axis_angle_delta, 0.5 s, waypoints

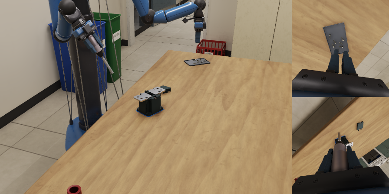R 412 -200 277, 42 36 -83, -12 93 35, 36. L 366 566 146, 0 1 -100, -72 70 1, 14. Base. Camera 1642 -910 737, -69 56 -46, 64 77 -2

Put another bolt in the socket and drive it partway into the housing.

right position: 0.0 0.0 0.1; gripper: 2.6
left position: -0.4 -0.5 -2.6; rotation: 0.00 0.01 -1.00 36.0; gripper: 2.3
base: 0.0 0.0 0.0
